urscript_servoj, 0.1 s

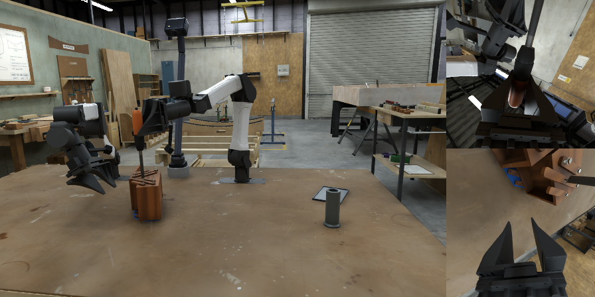R joints 18 52 36 76 63 20, 499 -58 114, 9 51 -86, -6 86 51, 40. L joints 35 -8 118 -15 90 1, 448 32 271, 82 -57 -9, 57 82 -1, 29. Camera 1331 450 419, -96 -17 -21, -17 99 -3
servoj([0.3211, 0.9100, 0.6273, 1.3199, 1.1000, 0.3546]) # right
rq_move(118) # right
servoj([0.6024, -0.1444, 2.0680, -0.2590, 1.5660, 0.0090]) # left
rq_move(155) # left

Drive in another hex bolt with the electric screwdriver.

servoj([0.6024, -0.1434, 2.0679, -0.2608, 1.5660, 0.0079]) # left
rq_move(189) # left
